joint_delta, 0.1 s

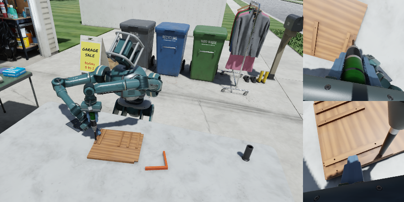R joints 88 50 -104 109 -63 38 -50, 428 -62 36, 1 72 -70, 100 0 1, 0. L joints 118 -2 -109 64 -57 86 -105, 491 -50 193, 0 0 -100, 26 -97 0, 35. Torso joints 256. Base. Camera 1360 533 930, -83 -21 -51, -27 96 4

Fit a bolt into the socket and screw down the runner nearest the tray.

R498497496498497501502500 L498499499501498498501465 B500500500
